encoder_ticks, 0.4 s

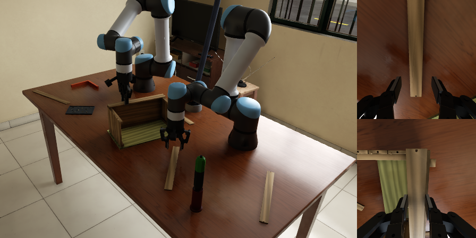R joints 30 10 103 114 91 -138, 458 -39 947, 1 -1 -100, -20 -98 1, 30. L joints -2 -3 138 135 90 40, 418 297 831, -1 0 -100, 67 -74 0, 56. Camera 1223 1163 1638, -60 -63 -49, -74 67 4
2390,2161,3225,3344,3082,473,30,2026,2011,3619,3581,3069,2505,56

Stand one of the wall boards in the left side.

2391,2163,3230,3351,3082,473,21,2026,2011,3619,3581,3069,2505,56
